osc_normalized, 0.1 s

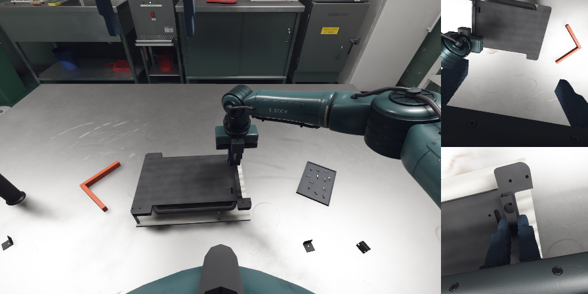R 542 -42 843, 0 -1 -100, 6 -100 1, 11. L 481 109 1223, 0 0 -100, 0 100 0, 110. Base. Head 0 44. Camera 110 0 1317, 72 0 -69, 0 -100 0

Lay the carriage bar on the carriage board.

[0.000, -0.006, 0.000, -0.001, 0.001, 0.008, 0.85, 0.000, 0.000, 0.000, 0.000, 0.000, 0.000, -1.00, 0.000, 0.000, 0.000, 0.000, 0.000]
